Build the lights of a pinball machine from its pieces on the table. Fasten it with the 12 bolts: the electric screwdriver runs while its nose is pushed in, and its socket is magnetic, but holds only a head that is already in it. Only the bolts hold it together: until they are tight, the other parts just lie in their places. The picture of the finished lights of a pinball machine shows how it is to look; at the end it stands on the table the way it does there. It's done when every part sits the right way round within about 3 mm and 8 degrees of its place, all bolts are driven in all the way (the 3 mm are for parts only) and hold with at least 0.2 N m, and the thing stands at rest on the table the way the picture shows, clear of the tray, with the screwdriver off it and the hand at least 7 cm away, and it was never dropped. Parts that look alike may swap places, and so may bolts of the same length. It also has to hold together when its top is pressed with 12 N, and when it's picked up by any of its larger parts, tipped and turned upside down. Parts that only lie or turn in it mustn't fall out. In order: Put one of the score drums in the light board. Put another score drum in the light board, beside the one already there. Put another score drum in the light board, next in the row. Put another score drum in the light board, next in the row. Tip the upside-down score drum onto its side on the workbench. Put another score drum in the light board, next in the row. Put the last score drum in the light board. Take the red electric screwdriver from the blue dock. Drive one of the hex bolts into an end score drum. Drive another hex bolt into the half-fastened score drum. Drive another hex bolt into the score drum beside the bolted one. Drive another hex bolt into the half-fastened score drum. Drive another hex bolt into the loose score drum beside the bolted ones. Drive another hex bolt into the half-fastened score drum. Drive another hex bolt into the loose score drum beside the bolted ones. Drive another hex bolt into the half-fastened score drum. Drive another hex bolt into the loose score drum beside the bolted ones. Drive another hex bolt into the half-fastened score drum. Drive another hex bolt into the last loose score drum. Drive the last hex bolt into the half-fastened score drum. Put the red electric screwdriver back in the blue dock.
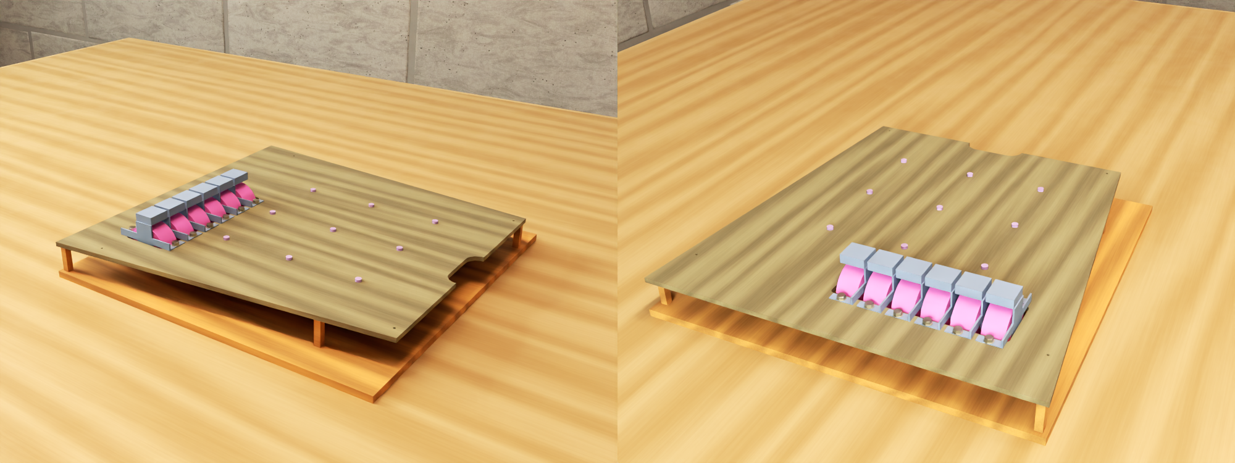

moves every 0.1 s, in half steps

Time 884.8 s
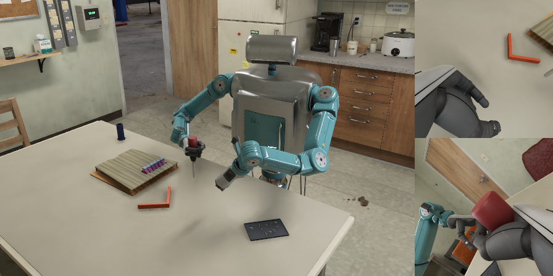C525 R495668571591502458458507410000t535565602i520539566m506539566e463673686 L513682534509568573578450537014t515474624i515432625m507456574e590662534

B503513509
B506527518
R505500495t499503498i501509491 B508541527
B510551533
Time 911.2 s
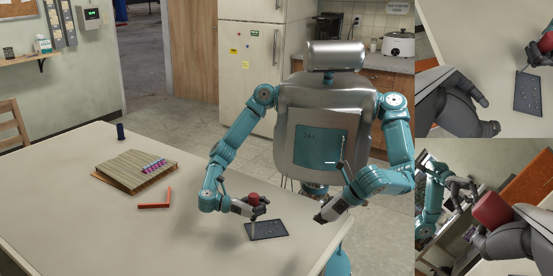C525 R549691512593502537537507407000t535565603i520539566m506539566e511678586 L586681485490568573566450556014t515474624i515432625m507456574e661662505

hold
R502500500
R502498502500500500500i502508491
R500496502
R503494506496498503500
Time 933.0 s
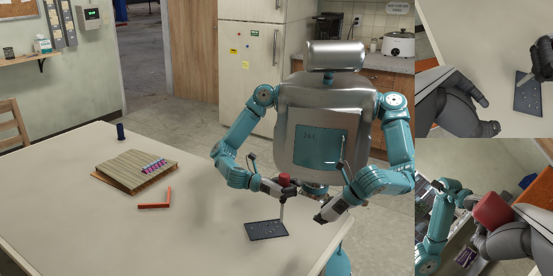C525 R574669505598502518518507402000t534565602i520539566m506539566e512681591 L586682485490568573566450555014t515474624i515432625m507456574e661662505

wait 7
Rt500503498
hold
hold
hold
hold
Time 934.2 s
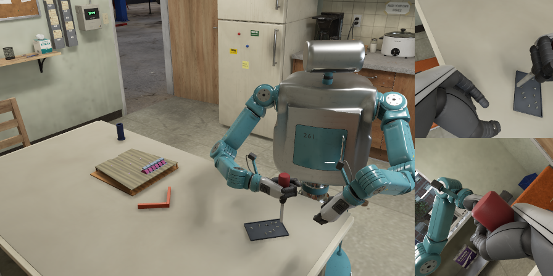C525 R574669505598502518518507402000t535565602i520539566m505539566e512681591 L586682485490568573566450556014t515474624i515432625m507456574e661662505

Rm499508492
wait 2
Rm500508492 B499497498
B497487491
R498498500498500502500 B494474482
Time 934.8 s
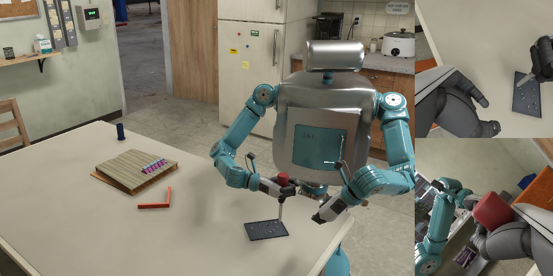C525 R572669506599502517517507402000t535565602i520539566m505539565e510681593 L584682487491568573567450555014t515474624i515432625m507456574e658662506

Rt499502499 B491462474
B488452467
Rm501508492 B486445462
B485442460
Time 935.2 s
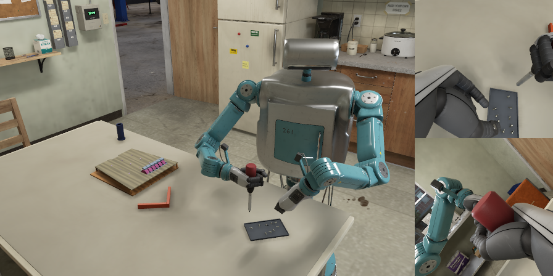C525 R545669523600502507507507400000t535565602i520539566m505539565e491681616 L555682503498568574572450548014t515474624i515432625m507456574e631662515

B485443460
B486446462
B488453467
B490462473
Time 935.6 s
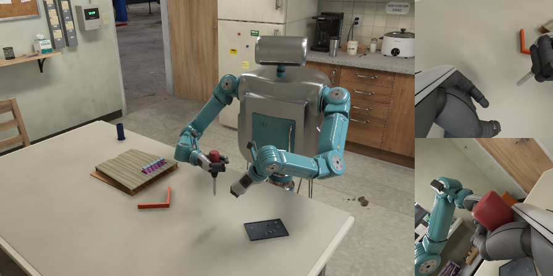C525 R515669548600502495495507400000t535565602i520539566m506539565e473681645 L522682526507568573577450539014t515474624i515432625m507456574e600662528

B493474481
B497487491
Rt499502498 B500493496
Rm500508492 B501487491
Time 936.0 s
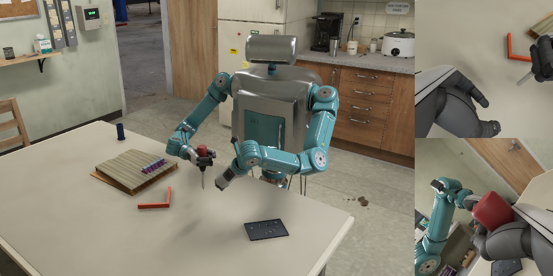C525 R506669556600502491491507401000t535565602i520539566m506539565e468681655 L513682534510568573578450536014t515474624i515432625m507456574e590662534

B501474482
B501460474
B501449467
B500442463
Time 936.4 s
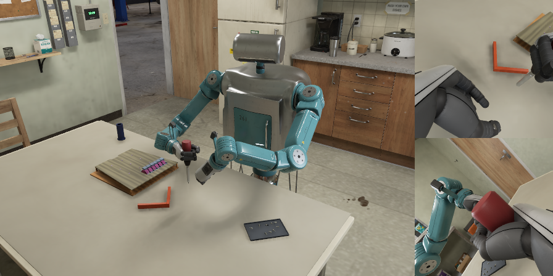C525 R486669570599502484484507402000t534565601i520539566m506539565e456681672 L491682548515568572581450530014t515474624i515432625m507456574e568662542

B500439461
Rt499502499 B500440461
B500443463
B500450468
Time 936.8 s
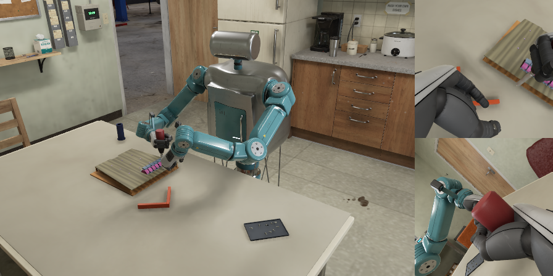C525 R456669598596502472472507404000t534565601i520539566m506539565e438681703 L459682575524568570584450520014t515474624i515432625m507456574e535662560

Rt500502500 B501460474
B501472481
B500486490
hold
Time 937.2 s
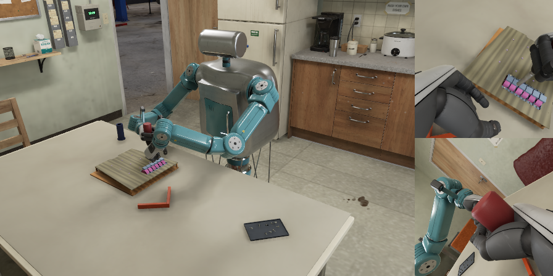C525 R442669613594502467466507406000t535565603i520539566m506539565e431681719 L444682590528568568585449515014t515474624i515432625m507456574e518662570

hold
Rt499502498
hold
hold
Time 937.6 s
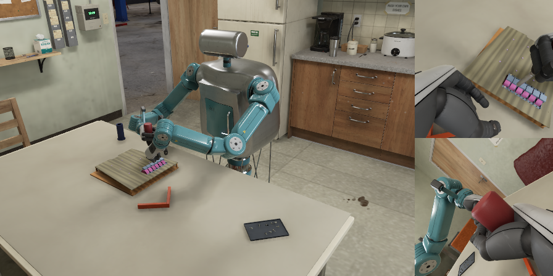C525 R443669612594502467467507406000t535565602i520539566m506539565e432681718 L444682589528568568585450516014t515474624i515432625m507456574e519662570

Rt499503498
hold
hold
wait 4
Rm499508492
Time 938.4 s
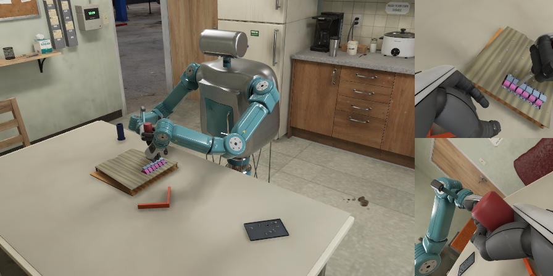C525 R443669613594502467467507406000t534565602i520539566m505539565e431681718 L444682590528568568585450515014t515474624i515432625m507456574e519662570

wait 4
Rm501508492
hold
hold
hold
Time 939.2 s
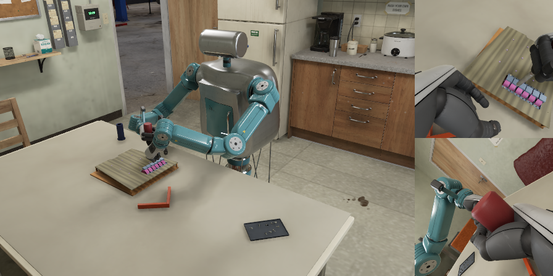C525 R443669613594502467467507406000t534565602i520539566m506539565e431681718 L444682590528568568585450515014t515474624i515432625m507456574e519662570

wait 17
Rm500508493
hold
hold
hold
hold
hold
Rm500508492
hold
hold
hold
hold
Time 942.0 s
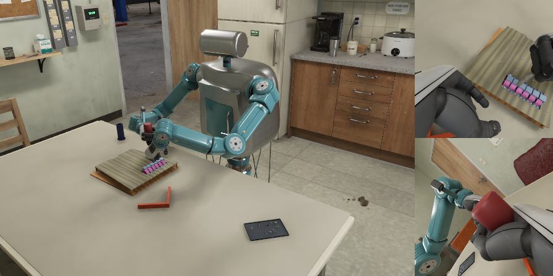C525 R443669613594502467467507406000t534565602i520539566m505539566e431681718 L444682590528568568585450515014t515474624i515432625m507456574e519662570

hold
hold
hold
hold
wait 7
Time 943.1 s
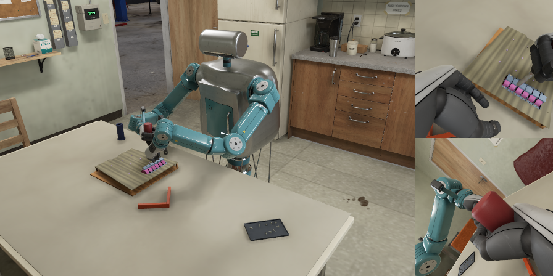C525 R443669613594502467467507406000t535565601i520539566m505539566e431681718 L444682590528568568585450515014t515474624i515432625m507456574e519662570

Rt500502498
Ri501508490
hold
hold
hold
hold
hold
Rt499502499
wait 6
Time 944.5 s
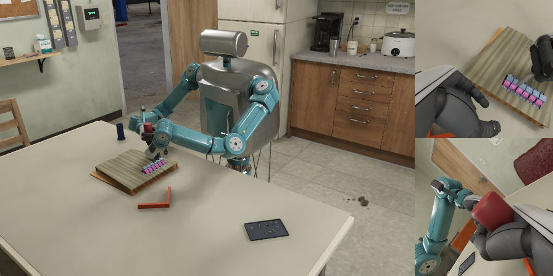C525 R443669613594502467467507406000t535565601i520539566m505539566e431681718 L444682590528568568585450515014t515474624i515432625m507456574e519662570

hold
Ri501508491
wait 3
R500504500
R498522500
R498540500t500502500
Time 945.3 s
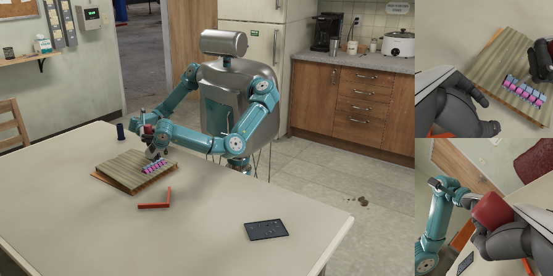C525 R443672613594502467467507406000t535565601i520539566m505539566e432681718 L444682590528568568585450515014t515474624i515432625m507456574e519662570

R500548500
R500544500
R502530500
R500518500
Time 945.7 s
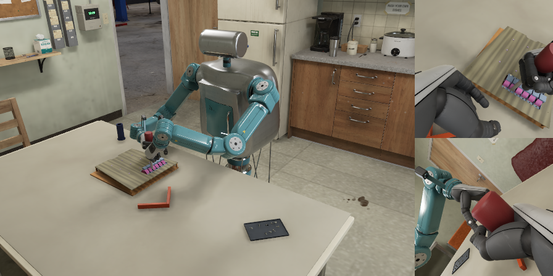C525 R443680612594502467467507406000t535565603i520539566m505539566e435684717 L444682590528568568585450515014t515474624i515432625m507456574e519662570

R500510502t499503498
R500504502
R500502500t499503497
hold
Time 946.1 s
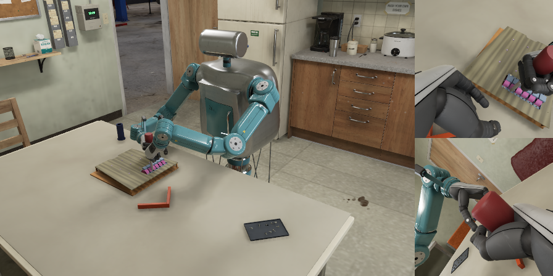C525 R443681613594502467467507406000t535565602i520539566m505539566e436685717 L444682590528568568585450515014t515474624i515432625m507456574e519662570

hold
R500498500i502508491
hold
hold
hold
hold
hold
Ri501508491
Rt499502499
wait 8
Ri501508491
hold
hold
hold
hold
hold
Rt499501499
hold
hold
hold
hold
hold
hold
hold
Rt500502499
hold
Rm501507491
hold
hold
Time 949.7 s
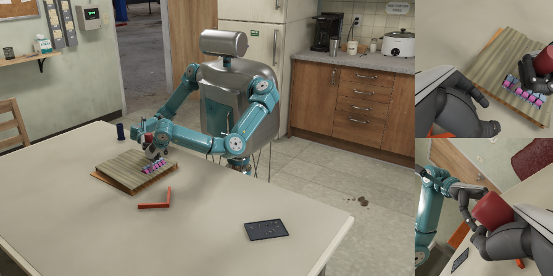C525 R443681613594502467467507406000t535565602i520539566m506538565e436685717 L444682590528568568585450515014t515474624i515432625m507456574e519662570

Rm500508492
hold
Ri500508491
hold
hold
Rt499503499
hold
Ri501508491
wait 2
Ri502508491m500508493
hold
R500500500
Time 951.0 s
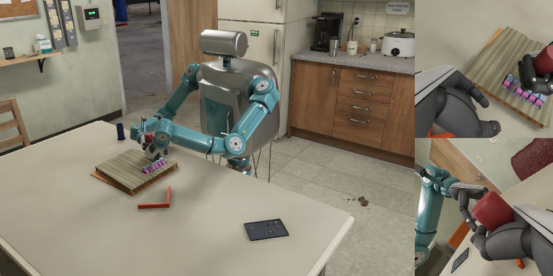C525 R443681613594502467467507406000t535565602i520539566m506539566e436685717 L444682590528568568585450515014t515474624i515432625m507456574e519662570

R500502500502500500500
R500502500
R500502500t499502498
hold
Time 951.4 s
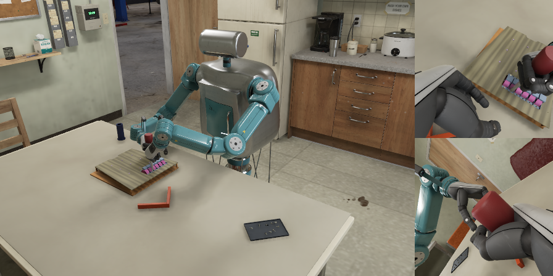C525 R443682613594502467467508406000t535565602i520539566m506539566e436685717 L444682590528568568585450515014t515474624i515432625m507456574e519662570

R500502500
hold
R500502500
R500502502
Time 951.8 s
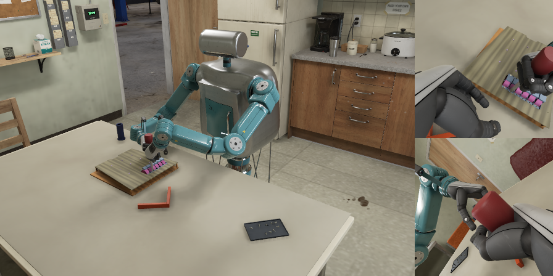C525 R443682613594502467467508406000t534565602i520539566m506539566e436685717 L444682590528568568585450515014t515474624i515432625m507456574e519662570

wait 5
Rm499508492
Ri501508490
hold
hold
hold
Rm501508492
hold
hold
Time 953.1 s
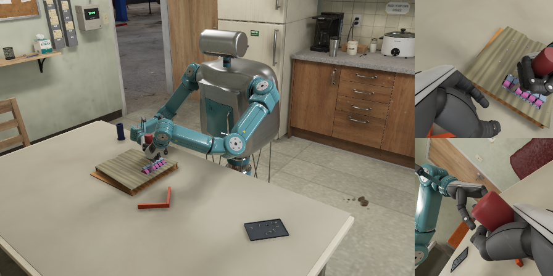C525 R443683613594502467467508406000t534565602i520539566m506539565e436685717 L444682590528568568585450515014t515474624i515432625m507456574e519662570

hold
hold
hold
hold
hold
hold
Ri501509491
hold
hold
hold
hold
hold
Rt500503498
hold
hold
hold
Ri501508491
Rt499502499
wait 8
Rm500508493
hold
hold
hold
hold
hold
hold
hold
Rm500508492
Ri502508490
hold
Rt499501499
hold
hold
Rt499502499
R500500500
Ri501508491
R502500500
R502502500
hold
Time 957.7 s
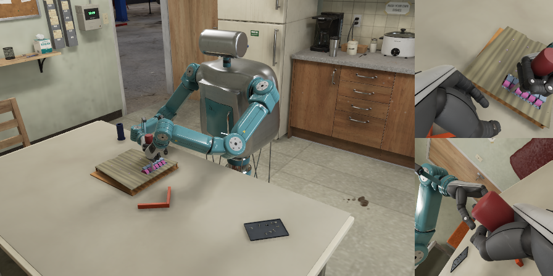C525 R443683613594502467467508406000t534565602i520539566m505539566e436685717 L444682590528568568585450515014t515474624i515432625m507456574e519662570

R500500500500500502500
R500500500
hold
R500500500
hold
Rt500503499
hold
hold
hold
Rt499503498
hold
Ri501508491
hold
hold
R500500500
hold
R500502500t499503497
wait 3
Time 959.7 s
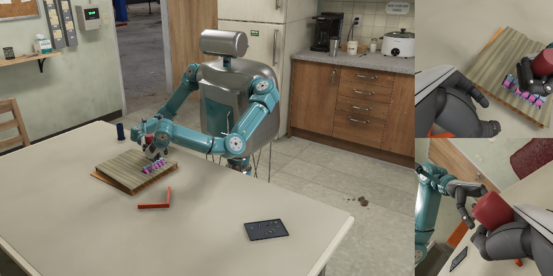C525 R443683613594503467467507406000t535566601i520539566m505539566e436685717 L444682590528568568585450515014t515474624i515432625m507456574e519662570

hold
Rt499502499
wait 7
Rt499501499
hold
Ri500508491
hold
hold
Rt500502500
Ri501508491
hold
hold
hold
Rt499502498
Ri502508491
hold
hold
R502500500
R502502500
R502504500
hold
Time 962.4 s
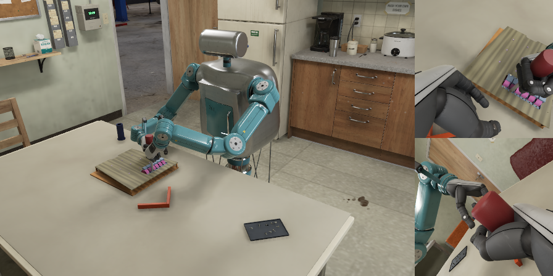C525 R444684613594503467467507406000t534565602i520539566m505539566e436685717 L444681590528568568585450515014t515474624i515432625m507456574e519662570

R502504500t499503498
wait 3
R500504500i501508491
hold
hold
R500504502
R498506502
hold
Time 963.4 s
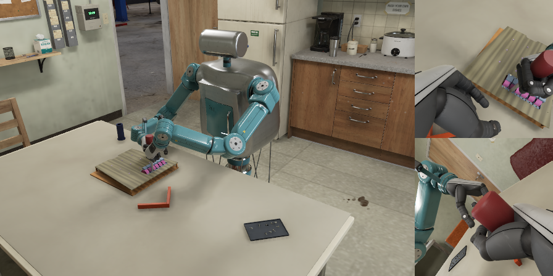C525 R444684613594504467467507406000t534565602i520539566m505539566e436685717 L444682590528568568585450515014t515474624i515432625m507456574e519662570

hold
R502504500t500502499
R502506500m500507491
hold
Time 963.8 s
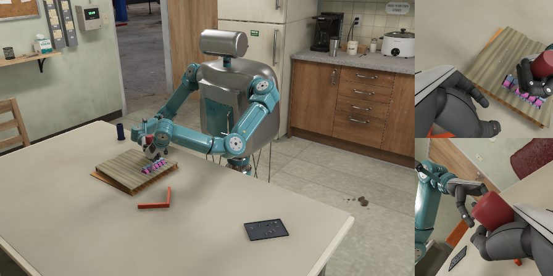C525 R444684613594504467467507406000t535565602i520539566m505539565e437685717 L444682590528568568585450515014t515474624i515432625m507456574e519662570

hold
R500506500m500508492
hold
R500506500
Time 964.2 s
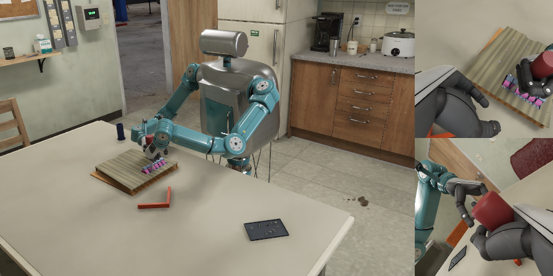C525 R444684613594504467467507406000t535565602i520539566m505538565e437685717 L445682590528568568585450515014t515474624i515432625m507456574e519662570

hold
R500506500t499503498
hold
R500506500i500508491
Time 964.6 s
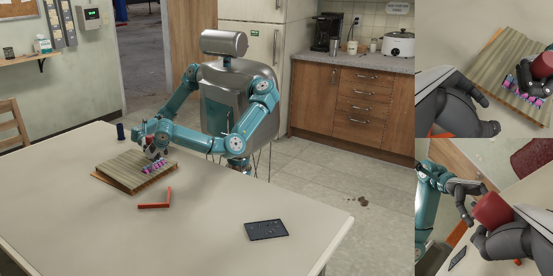C525 R444684613594504467467507406000t535565602i520539566m505538565e437685717 L445681590528568568585450515014t515474624i515432625m507456574e519662570

hold
R500506500
hold
R500506500
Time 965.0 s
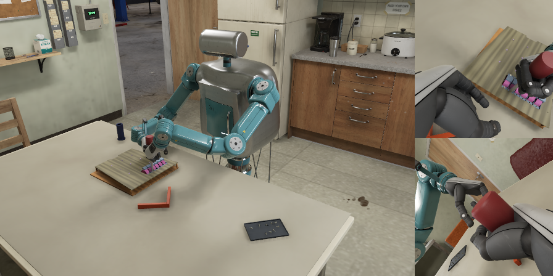C525 R444685613594504467467507406000t535566602i520539566m505538565e437685717 L445681590528568568585450515014t515474624i515432625m507456574e519662570

hold
Ri501508491m500508493
hold
hold
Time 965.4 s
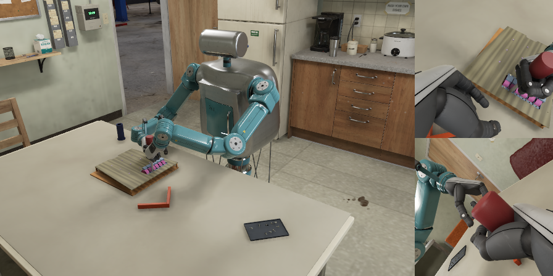C525 R444685613594504467467507406000t535566602i520539566m505539565e437685717 L444681590528568568585450515014t515474624i515432625m507456574e519662570

hold
hold
Ri502508491
hold
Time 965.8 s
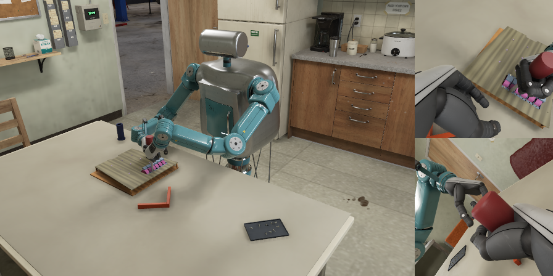C525 R444685613594504467467507406000t535565602i520539566m505539566e437685717 L444681590528568568585450516014t515474624i515432625m507456574e519662570

Rt499502499
hold
hold
hold
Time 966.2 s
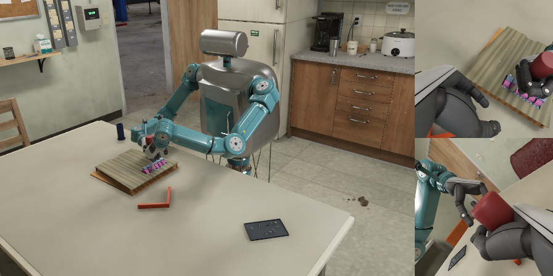C525 R444685613594504467467507406000t535565602i520539566m505539565e437685717 L444681590528568568585450516014t515474624i515432625m507456574e519662570

hold
hold
hold
Ri501508491
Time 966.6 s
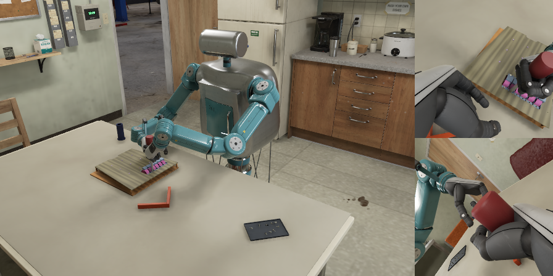C525 R444685613594504467467507406000t535565602i520539566m505539566e437685717 L444681590528568568585450515014t515474624i515432625m507456574e519662570

hold
hold
hold
Rt499502498
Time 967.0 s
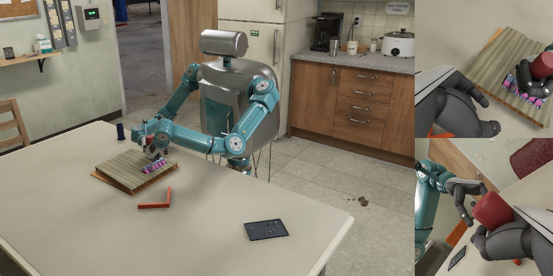C525 R444685613594504467467507406000t535565602i520539566m505539566e437685717 L444681590528568568585450515014t515474624i515432625m507456574e519662570

hold
hold
hold
Ri500508491
hold
hold
Rt500502499
hold
Ri501508491
hold
hold
hold
hold
hold
Ri502508491
hold
hold
Rt499502499
hold
hold
hold
hold
Ri501508491
hold
hold
hold
hold
hold
Ri500508491
hold
hold
hold
Rt500503499
Ri501508491
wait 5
Ri502508491
hold
Rt499503498
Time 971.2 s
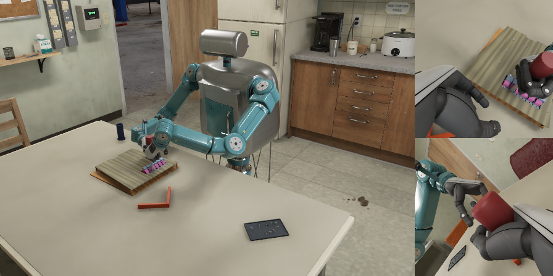C525 R444685613594504467467507406000t535566601i520539566m505539566e437685717 L444681590528568568585450515014t515474624i515432625m507456574e519662570

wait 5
Ri501508491
Rt499503497
hold
hold
hold
Rt499502499
hold
R500494502m501508492
R502478502i500508491
R500450502
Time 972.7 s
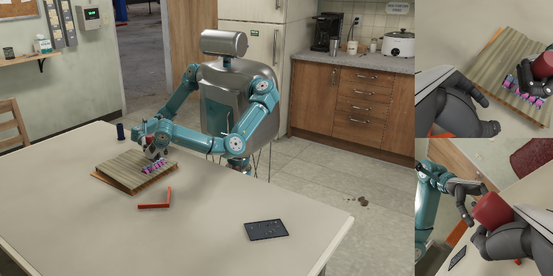C525 R444683613594503467467508406000t535566601i520539566m506539566e436685717 L444682590528568568585450515014t515474624i515432625m507456574e519662570

R499424508t499502499m500508492
R495436541
R489458577
R486476598e499476591
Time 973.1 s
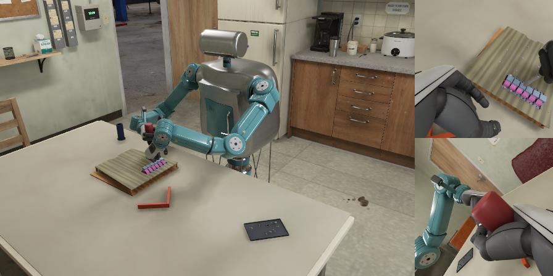C525 R443671621594503466466508406000t534566602i520539566m506539566e433681726 L444682589528568568585450515014t515474624i515432625m507456574e519662570

R487484602i501508490
R488490587498498500500
R491492566i502508490
R494496537
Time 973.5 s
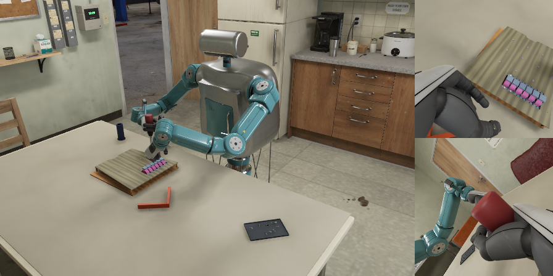C525 R441668640594502466466507406000t534565602i520539566m506539566e436676743 L444681590528568568585450515014t515474624i515432625m507456574e519662570

hold
Rm500508492
hold
hold
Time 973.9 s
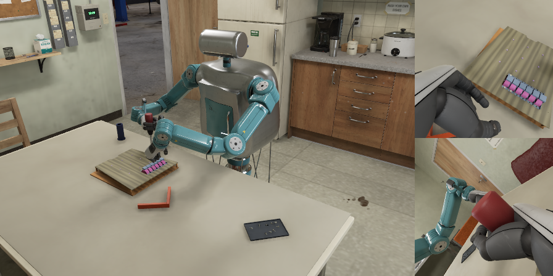C525 R440668641594502467467507406000t534565602i520539566m506539566e436676744 L444682590528568568585450515014t515474624i515432625m507456574e519662570

hold
R500498500500500502500i501508491
hold
B500503502
R500500500 B499513509
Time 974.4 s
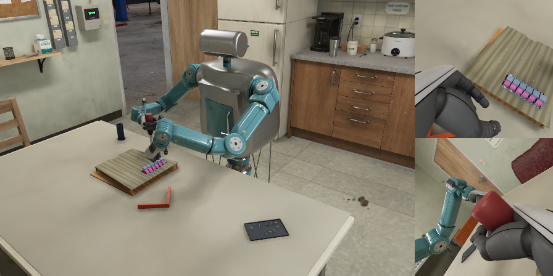C525 R440668641594502467467507406000t534565602i520539566m506539566e436676743 L445682589528568568585450516014t515474624i515432625m507456574e519662569

B498526518
B498539526
B497549532
B496556537
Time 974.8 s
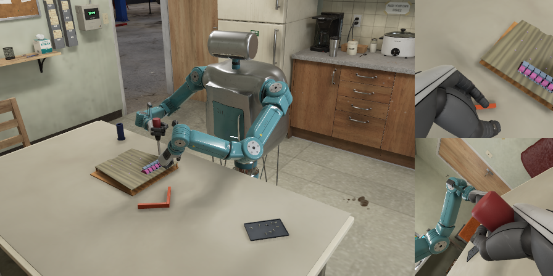C525 R455668623597502474474507404000t534565602i520539566m506539566e443676725 L463682572523568570584450522014t515474624i515432625m507456574e539662557

B495560540
Rm499508492 B495560541
Rt500501499 B496557539
B496551534
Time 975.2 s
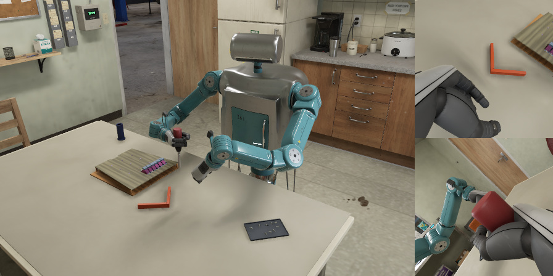C525 R482668595599502487486507401000t534565602i520539566m505539566e457676694 L496682545513568572580450532014t515474624i515432625m507456574e573662541

Rm500508492 B497542528
B498530521
Rt499502499 B499517512
B500507505
